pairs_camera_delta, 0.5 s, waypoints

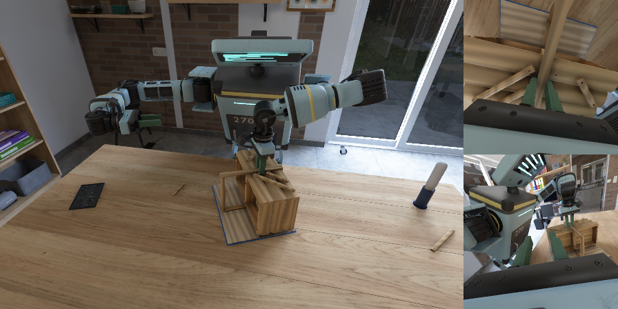R -269 -126 913, 99 -7 12, 14 54 -83, 34. L 103 49 893, 0 84 55, -23 -53 82, 18. Base. Camera 1468, 0 -84 -54

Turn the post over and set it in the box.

R: position x=+0 y=+0 z=+0 rotation rx=-0.1 ry=+0.2 rz=+0.1 | L: position x=+0 y=+0 z=+0 rotation rx=+0.0 ry=+0.0 rz=+0.0 grip=+15 | base forward=+0 left=+0 turn_left=+0.0
